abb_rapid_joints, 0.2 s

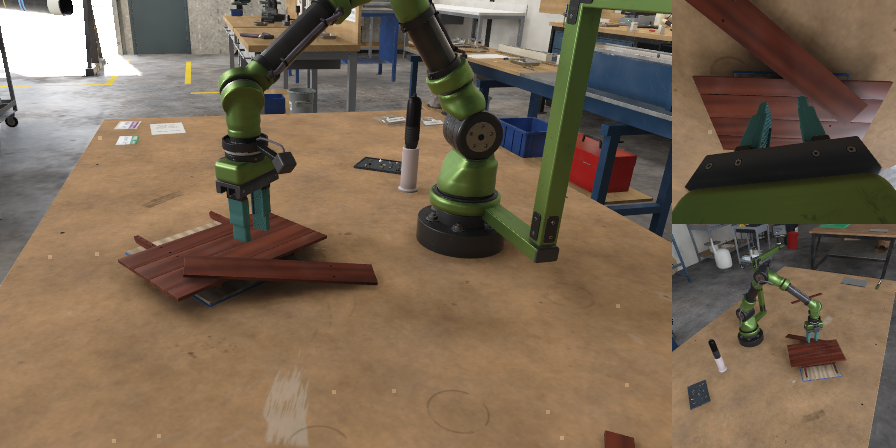R joints 5 28 20 102 -30 63 48, 408 71 89, -3 -3 -100, 70 71 -5, 39. Camera 472 911 459, -22 -89 -40, -97 23 2
MoveAbsJ [5.0,27.9,19.9,102.4,-30.3,63.3,48.0], vmax, fine, tool0;
g_MoveTo 38.5;

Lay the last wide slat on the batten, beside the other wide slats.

MoveAbsJ [3.5,27.0,20.5,104.1,-32.5,62.8,45.9], vmax, fine, tool0;
g_MoveTo 43.5;
